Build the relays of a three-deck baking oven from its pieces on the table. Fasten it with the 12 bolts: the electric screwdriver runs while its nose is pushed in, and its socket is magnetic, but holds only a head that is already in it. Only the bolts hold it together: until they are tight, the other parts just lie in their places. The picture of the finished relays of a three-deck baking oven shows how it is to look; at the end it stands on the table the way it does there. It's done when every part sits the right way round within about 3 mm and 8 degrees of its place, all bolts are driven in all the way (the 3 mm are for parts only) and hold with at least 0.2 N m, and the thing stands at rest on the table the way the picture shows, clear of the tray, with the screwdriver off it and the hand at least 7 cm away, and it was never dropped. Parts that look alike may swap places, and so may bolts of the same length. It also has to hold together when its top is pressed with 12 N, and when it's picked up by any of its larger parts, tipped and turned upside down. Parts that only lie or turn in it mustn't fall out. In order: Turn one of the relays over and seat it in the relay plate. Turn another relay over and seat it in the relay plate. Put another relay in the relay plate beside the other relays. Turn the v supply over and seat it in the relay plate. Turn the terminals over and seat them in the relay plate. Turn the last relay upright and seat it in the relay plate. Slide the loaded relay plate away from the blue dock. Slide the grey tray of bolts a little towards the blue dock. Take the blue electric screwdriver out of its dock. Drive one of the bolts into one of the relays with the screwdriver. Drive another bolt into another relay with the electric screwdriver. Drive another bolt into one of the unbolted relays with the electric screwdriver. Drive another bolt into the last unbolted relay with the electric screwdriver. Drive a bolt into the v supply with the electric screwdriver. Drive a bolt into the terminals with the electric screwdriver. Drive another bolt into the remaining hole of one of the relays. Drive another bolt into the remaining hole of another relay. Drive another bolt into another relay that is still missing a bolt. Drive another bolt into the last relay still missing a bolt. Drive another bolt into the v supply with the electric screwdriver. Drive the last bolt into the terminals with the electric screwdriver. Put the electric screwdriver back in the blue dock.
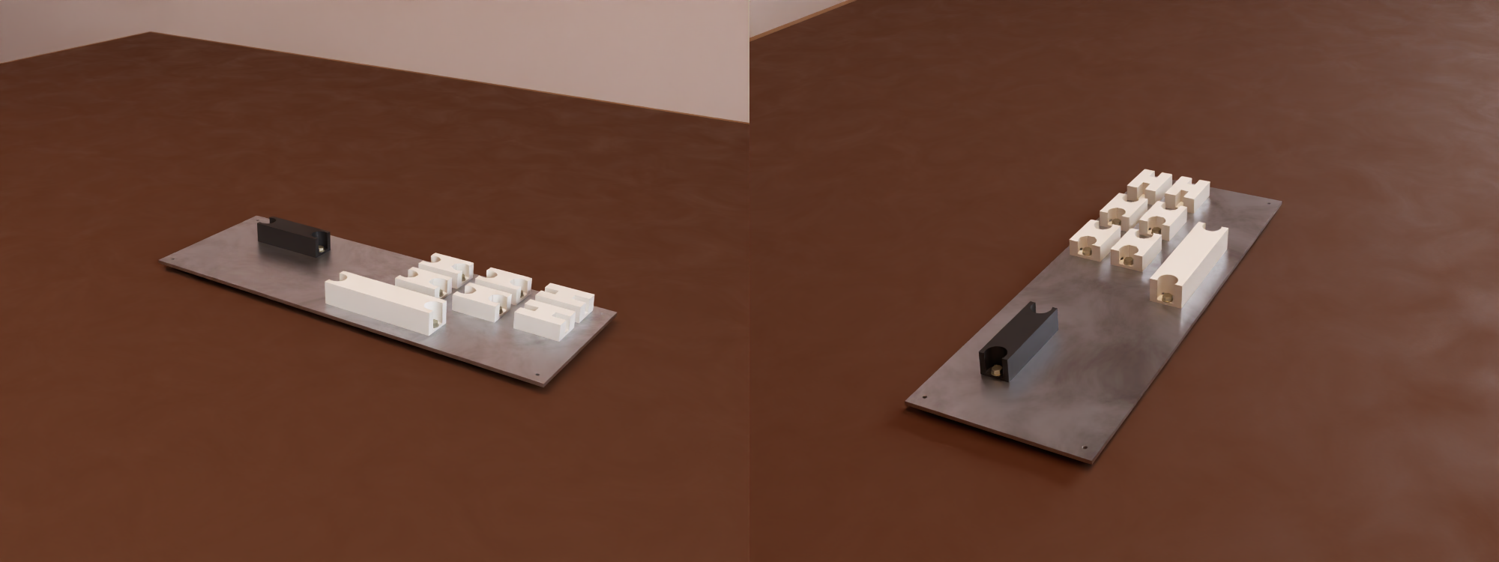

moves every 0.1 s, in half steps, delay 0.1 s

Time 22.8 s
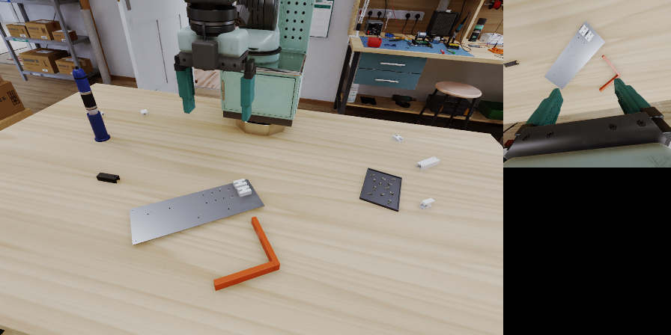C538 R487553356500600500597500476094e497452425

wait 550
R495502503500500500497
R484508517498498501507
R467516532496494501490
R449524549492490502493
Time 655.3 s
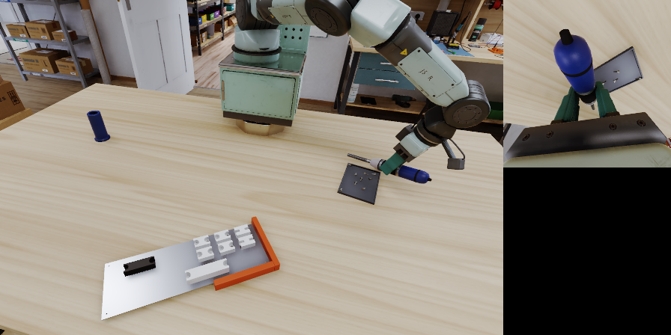C538 R596608391479593530418500443033e541512395

R481488461493532498500
R487484452488532495500
R494490454488526493500
R497504466490518494500
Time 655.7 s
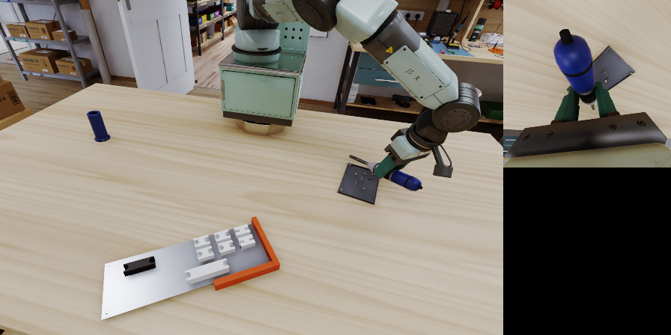C538 R591606384487594530407499464033e534508393

R499508480495510497500
hold
hold
hold
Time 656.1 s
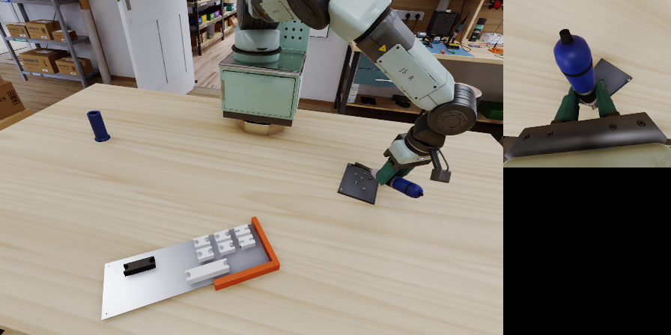C538 R591607379492596527404500473033e532508392

hold
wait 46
R496502499
R489506497e486506495
R485510498
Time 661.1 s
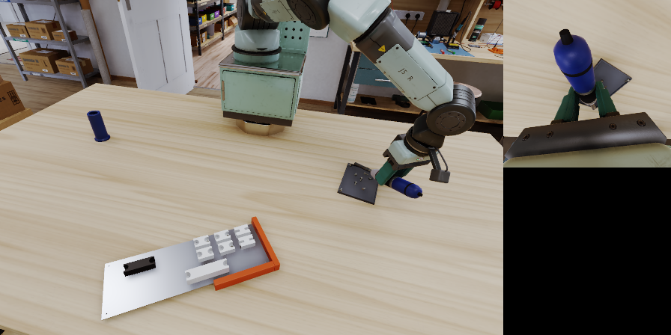C538 R590608379492596527404500473033e532508392

R492512502500502500500
R499510502
R501508502
R501506502
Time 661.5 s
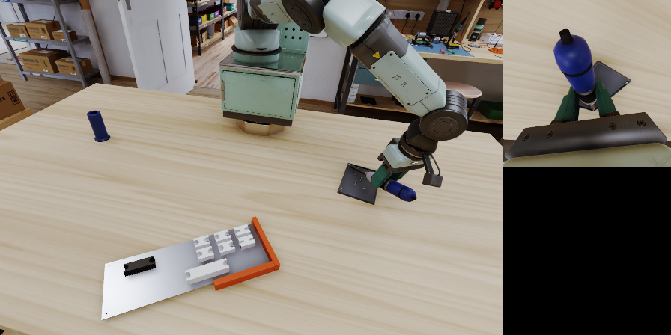C538 R589611379492596527404500473033e530510391

R501504502
R499502504
R499502504
R499502502
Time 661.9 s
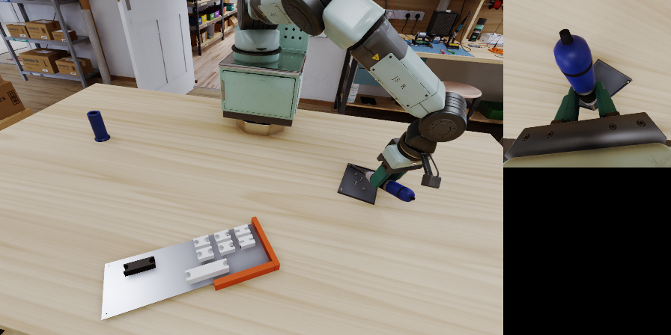C538 R589611380492596528404500473033e531511391

R501502502
hold
R503504503
R508504506496496499500
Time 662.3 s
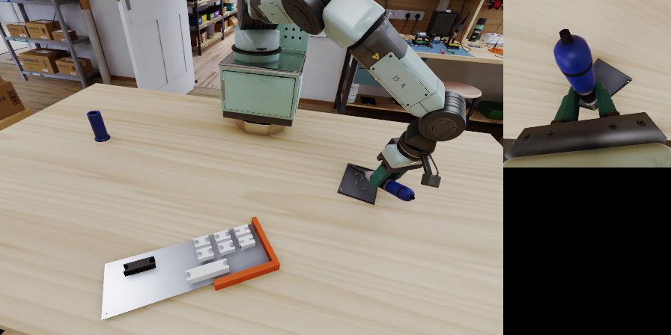C538 R589611380492596528404500473033e530510391

R515502508496490499500
R521502509496484499500
R526504512498478499500
R526504514498476499500
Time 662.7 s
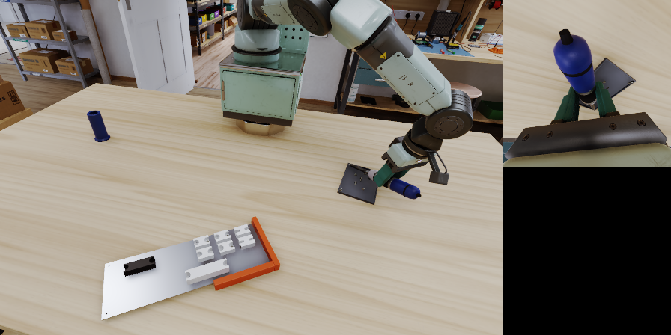C538 R592611382489596527407500465033e533511392

R527502516498474499500
R527502516498474499500
R526502518498476499500
R526502518498476499500
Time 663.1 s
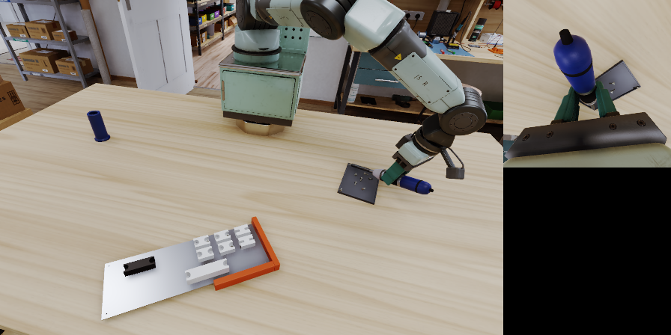C538 R598611385484596524415500447033e540513394

R524502519497476497500
R521504517499478496500
R516504512499486498500
R508504508499492498500
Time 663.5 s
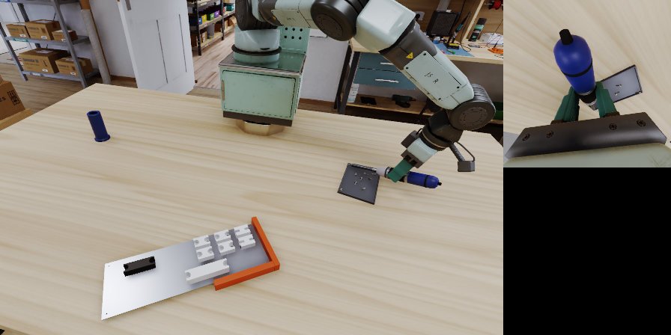C538 R602611388480596521426499433033e546514396

R503502505
R499502504
hold
R497502505
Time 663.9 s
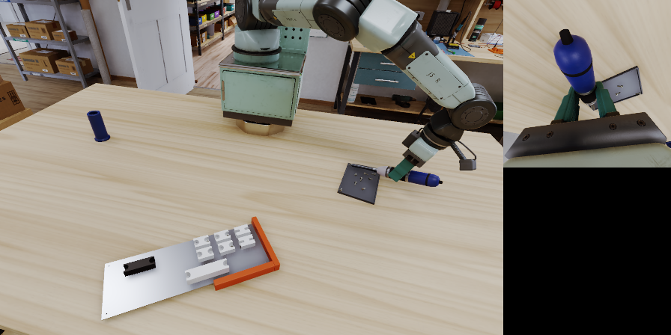C538 R602611388480596521428500431033e547514397

hold
R495504505
R494504508499502498500
R494504508
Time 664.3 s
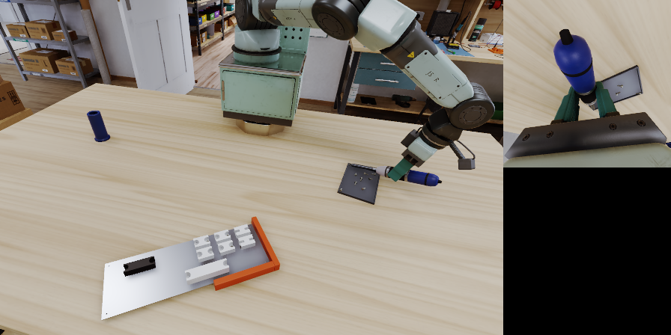C538 R602611389480596520427500431033e546513397

R494504508
R494504508
hold
hold
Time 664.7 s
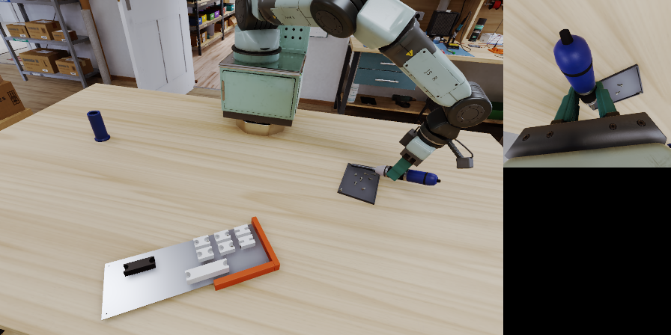C538 R602611389481596520427500432033e545512396

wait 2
R496506507
R497502505
R504496499
R507482496
R506468498
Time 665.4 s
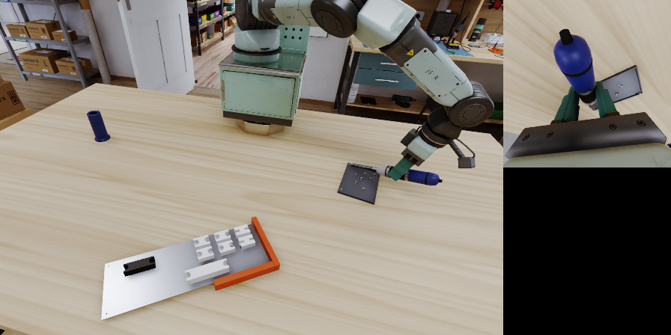C538 R602610388481596520427500432033e545512397

R505464495
R501480498
hold
hold
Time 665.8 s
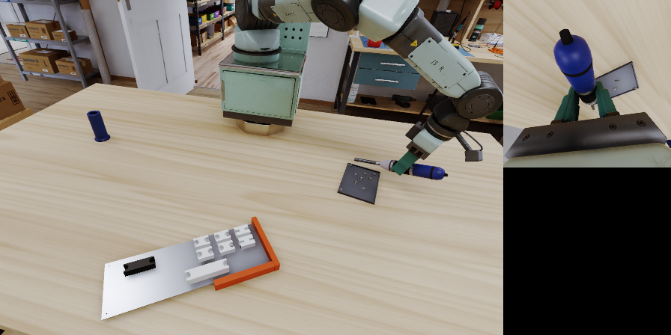C538 R603605388481596520427500432033e545510397

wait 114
R503504497
R509512494500502500500
R509514495500504500500
hold
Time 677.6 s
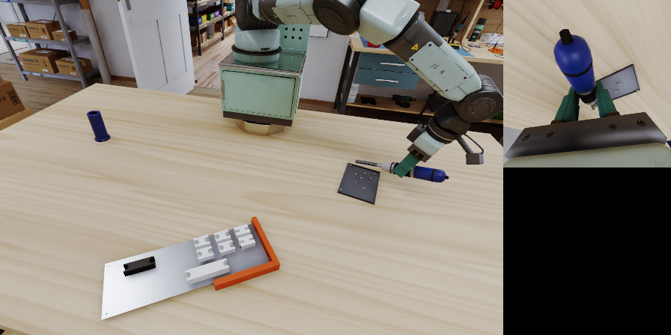C538 R604607387481596521426500433033e546511397

hold
hold
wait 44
R494502493
R486506487500502500500
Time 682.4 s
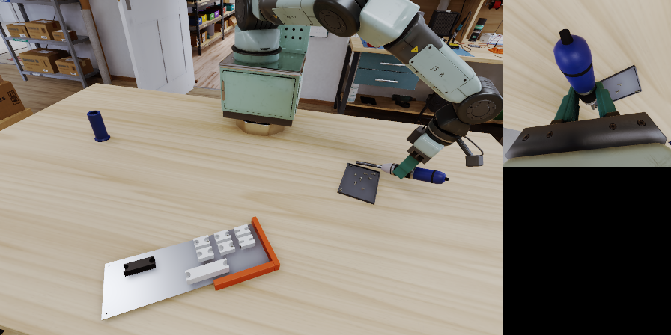C538 R604608387482596521426500433033e547512397

R487510489
R493510496500502500500
R496510501
R499508502
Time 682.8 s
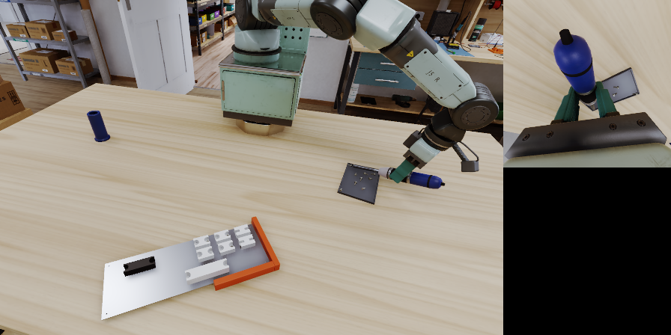C538 R602610385482596521425500434033e545513396

R499506502
R499504502
R499502502
R499500502
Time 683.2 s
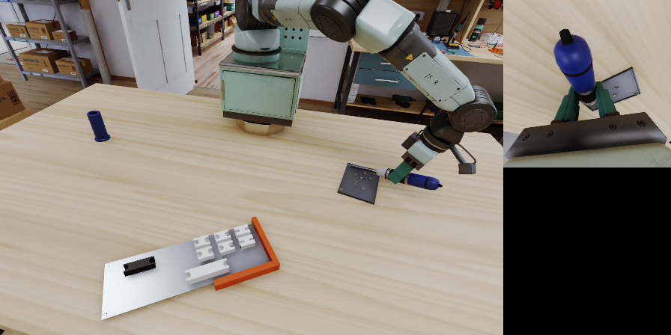C538 R601611386481596522425500434033e545514396

R496500501
R496502499
R490502494498506499500
R484500488498516499500
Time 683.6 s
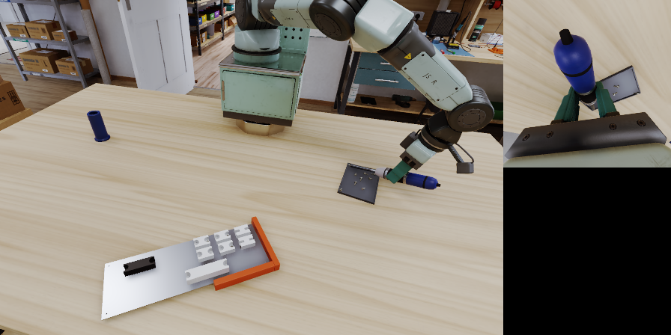C538 R600611386481596522424500435033e545514396

R481500484497522497500
R479500483495526497500
R479500485496526499500
R477500485498526499500
